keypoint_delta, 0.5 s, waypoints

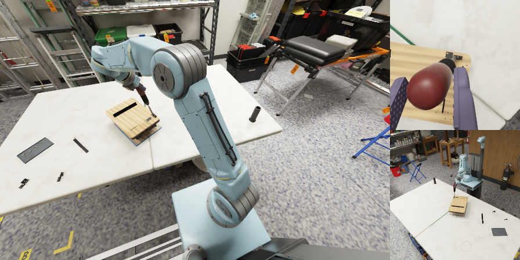R -253 366 550, 25 85 47, 93 -7 -37, 48. Base. Camera 673, 0 78 62, 100 0 0

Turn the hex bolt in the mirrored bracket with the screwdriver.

R500511500504501498496501501
